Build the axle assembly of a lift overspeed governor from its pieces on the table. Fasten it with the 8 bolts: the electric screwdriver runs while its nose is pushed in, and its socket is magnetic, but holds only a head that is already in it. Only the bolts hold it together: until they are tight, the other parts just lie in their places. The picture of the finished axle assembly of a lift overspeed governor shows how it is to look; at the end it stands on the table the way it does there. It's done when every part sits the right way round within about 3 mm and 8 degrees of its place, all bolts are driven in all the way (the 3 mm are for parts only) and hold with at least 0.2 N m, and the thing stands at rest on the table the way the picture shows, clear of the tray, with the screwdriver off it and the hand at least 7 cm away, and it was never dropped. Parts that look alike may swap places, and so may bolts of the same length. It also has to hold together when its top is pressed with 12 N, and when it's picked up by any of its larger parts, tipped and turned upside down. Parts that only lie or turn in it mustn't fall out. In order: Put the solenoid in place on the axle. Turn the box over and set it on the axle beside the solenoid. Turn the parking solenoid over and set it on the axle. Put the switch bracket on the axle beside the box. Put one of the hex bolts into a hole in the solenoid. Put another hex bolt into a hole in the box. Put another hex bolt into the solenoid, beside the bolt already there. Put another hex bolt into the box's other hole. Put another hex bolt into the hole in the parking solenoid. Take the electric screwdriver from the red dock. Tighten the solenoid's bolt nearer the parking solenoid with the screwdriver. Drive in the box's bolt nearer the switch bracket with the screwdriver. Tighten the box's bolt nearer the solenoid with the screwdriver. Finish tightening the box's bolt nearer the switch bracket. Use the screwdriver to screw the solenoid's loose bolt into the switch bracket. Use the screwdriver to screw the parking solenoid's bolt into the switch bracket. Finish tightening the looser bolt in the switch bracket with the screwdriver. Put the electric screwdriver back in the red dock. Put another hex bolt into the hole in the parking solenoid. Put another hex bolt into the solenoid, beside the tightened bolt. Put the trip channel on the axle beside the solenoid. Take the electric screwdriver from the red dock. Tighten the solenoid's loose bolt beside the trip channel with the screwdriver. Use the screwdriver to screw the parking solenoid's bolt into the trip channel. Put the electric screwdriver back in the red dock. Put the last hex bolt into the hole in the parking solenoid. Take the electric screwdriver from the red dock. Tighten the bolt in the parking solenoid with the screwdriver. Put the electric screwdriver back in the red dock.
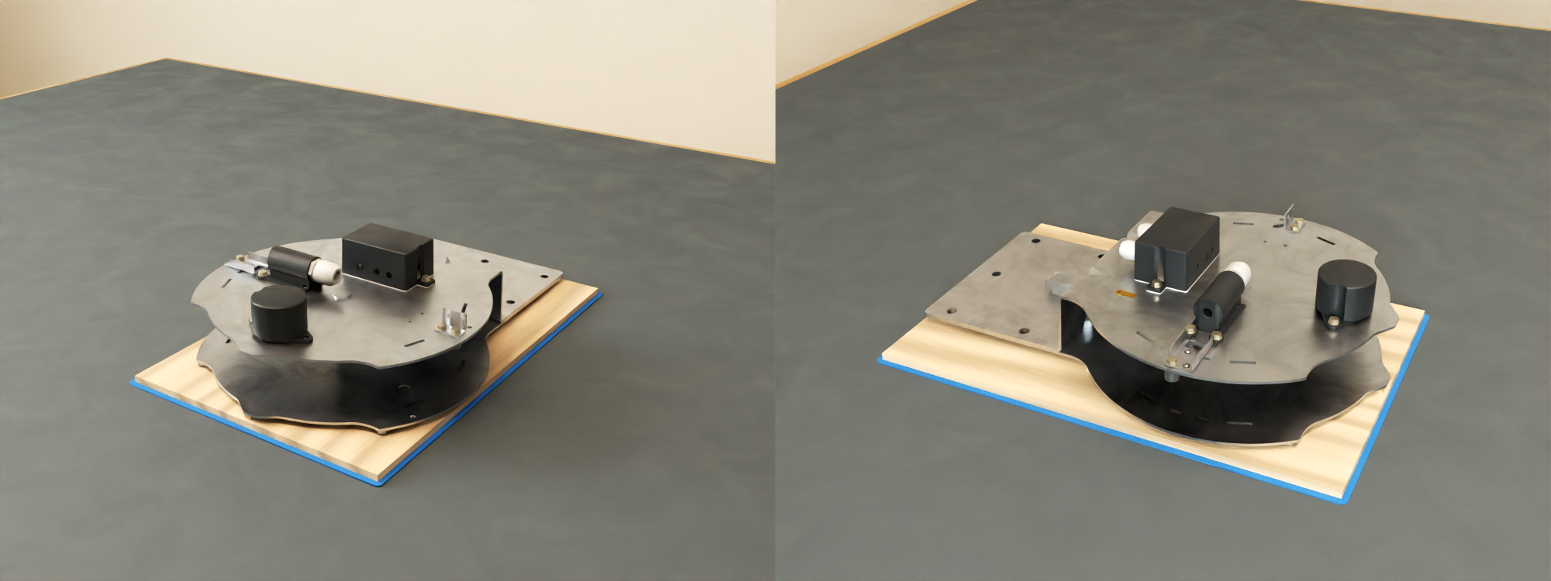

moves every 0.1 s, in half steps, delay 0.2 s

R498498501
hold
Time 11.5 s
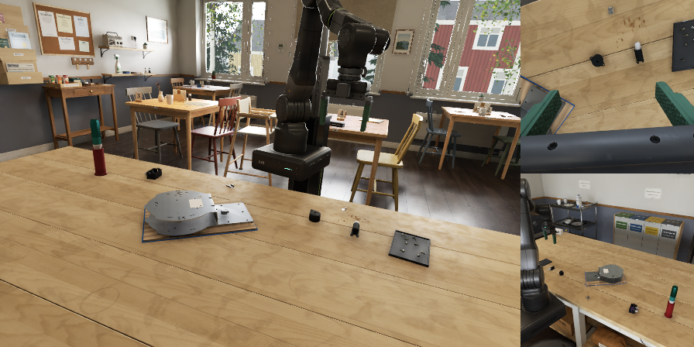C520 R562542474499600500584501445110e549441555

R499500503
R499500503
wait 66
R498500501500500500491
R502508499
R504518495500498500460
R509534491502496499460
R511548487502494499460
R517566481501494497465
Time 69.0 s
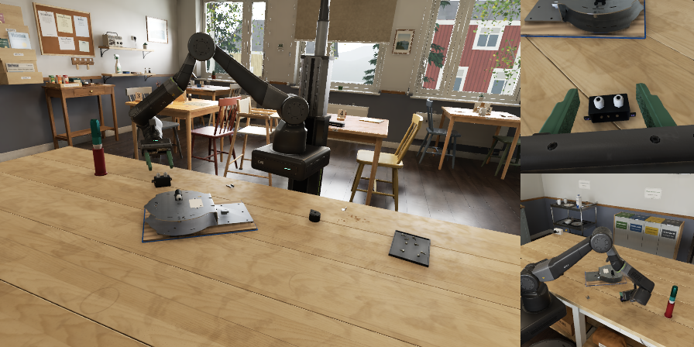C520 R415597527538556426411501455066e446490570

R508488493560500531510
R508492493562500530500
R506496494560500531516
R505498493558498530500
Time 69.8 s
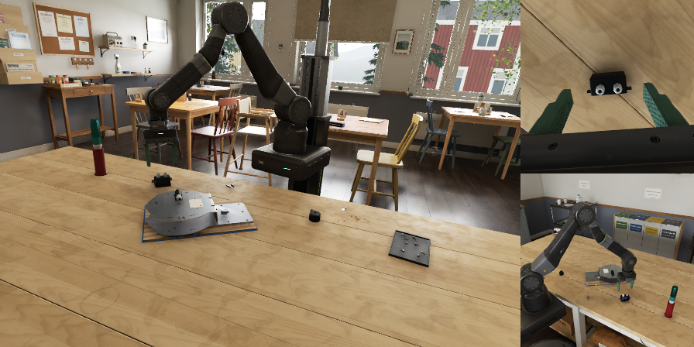C520 R416594524502600498411501455082e474467545

R504510495558500530504
R504516498557500528500
R503520501551500527500
R501526502539498522500
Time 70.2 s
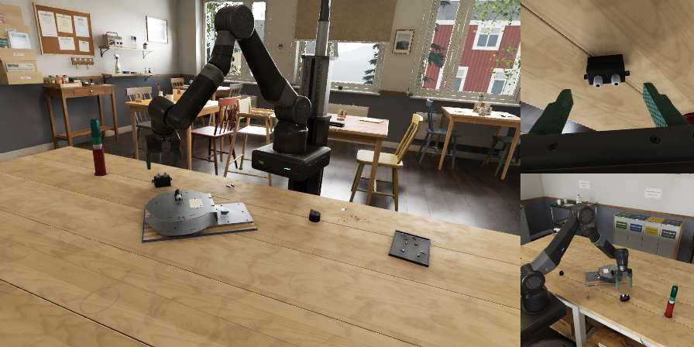C520 R417596523481591538411501455082e479471531

R500530504524498514497
R498530508511500508500
R497526511
R499520510
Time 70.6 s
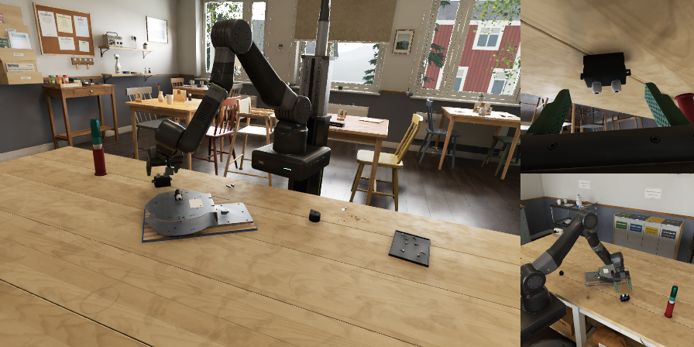C520 R416602523470575559411500454086e478482519

R499514507
hold
hold
hold
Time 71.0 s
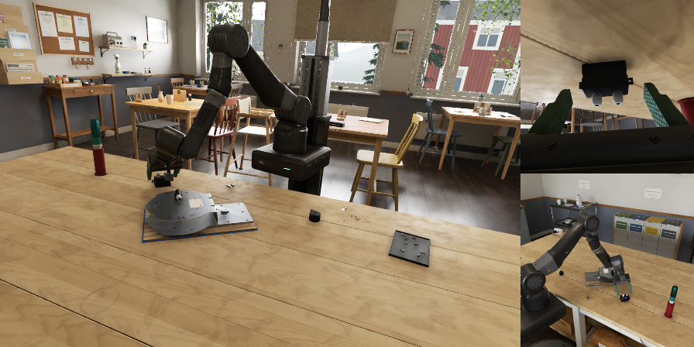C520 R416606524469574559411500455083e476486518

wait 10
R501500502
R502502504
R501504506
R500510509501500497500
R500514512
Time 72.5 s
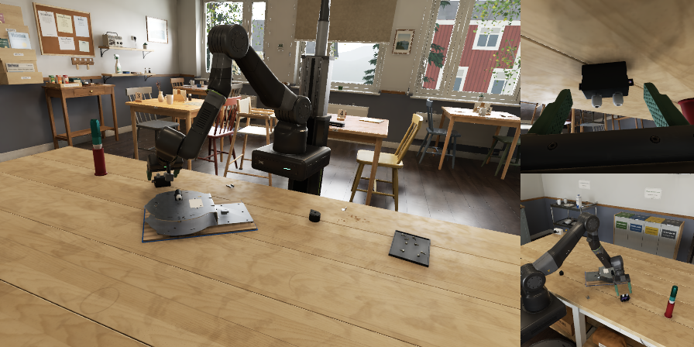C520 R416606524469574559411500455083e476486518

R497514511
R497512511
R499510507
R500506504
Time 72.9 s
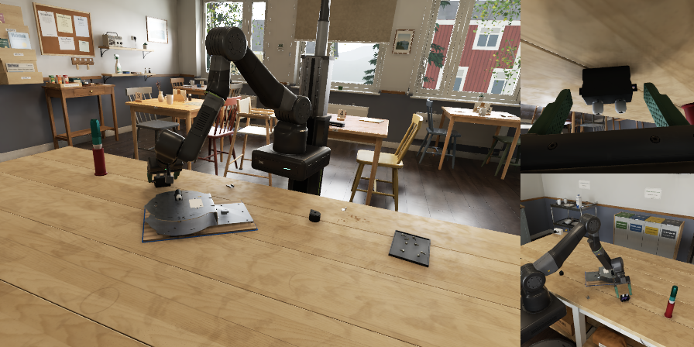C520 R415609527470575560411501455083e474488518

hold
hold
R503498501500500500460
R503498501500500500460
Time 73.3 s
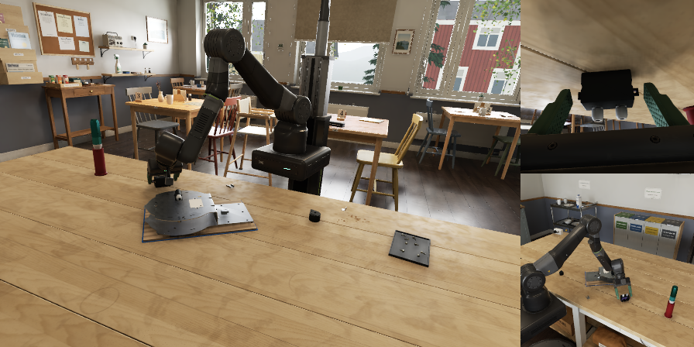C520 R415611528470575560411501455083e473489518

R500498500500500500460
hold
R501500502500500500460
R503500501500500500460
R503500501500500500490
R503500501500500500490
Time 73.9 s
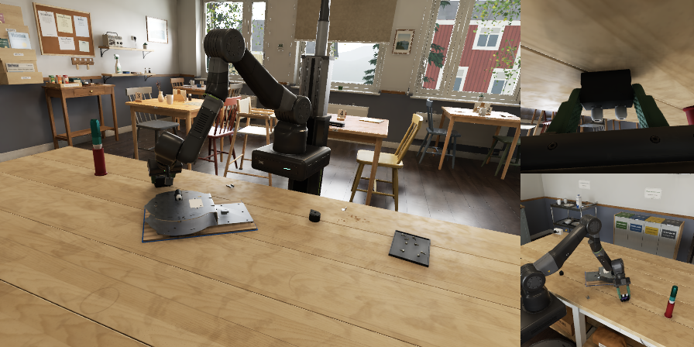C520 R415611527470575560411501455056e473489518

R503500501500500500490
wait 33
R501496502
R501492502
R503484501
R504476498
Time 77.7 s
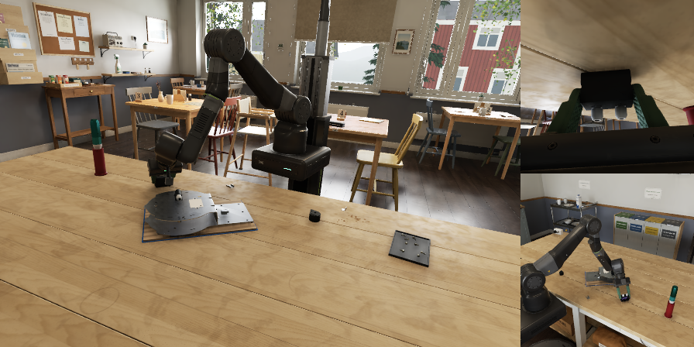C520 R415610527471575560411501455056e473489518

R505468493502494499500
R509462488506482494500
R515462482511468487500
R519466476515456482500
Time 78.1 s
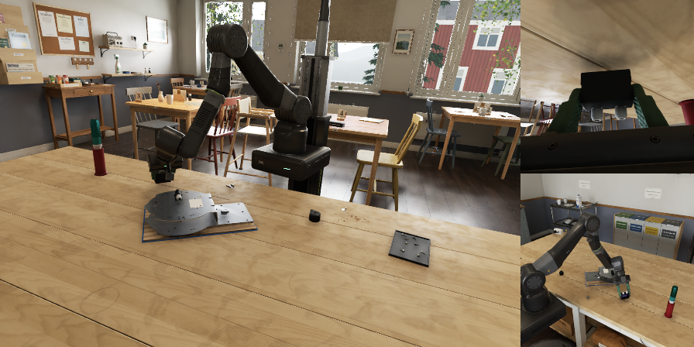C520 R415605526469574559413502452056e475486519

R520472471521448479500
R521474468524442478500
R523478467524440478500
R525480466525440479500
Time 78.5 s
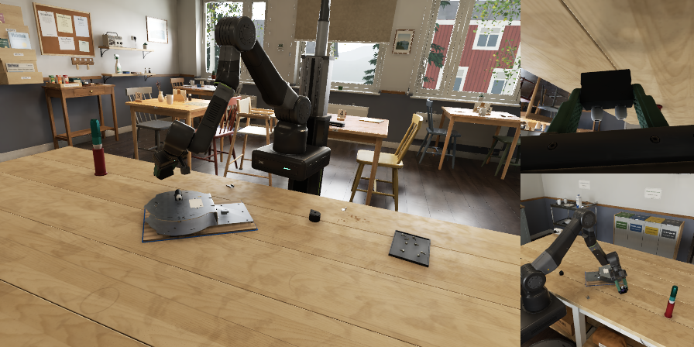C520 R419598521459571557435521427056e481480518

R525482466527442478500
R525482466530442479500
R524484464531442481500
R525486466531444481500
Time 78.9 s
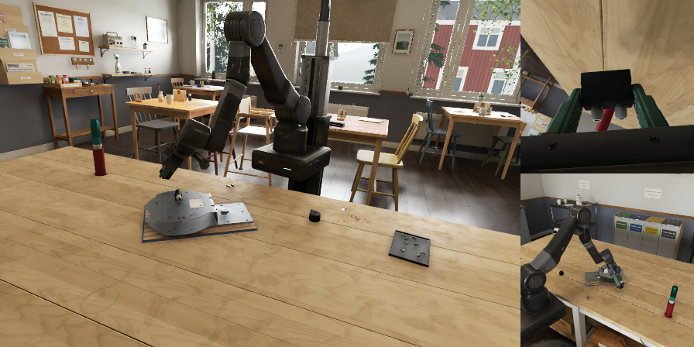C520 R424594513447569550478545414056e488476516

R525488466532444483500
R525488466532444483500
R524488464534444483500
R525488466535444485500
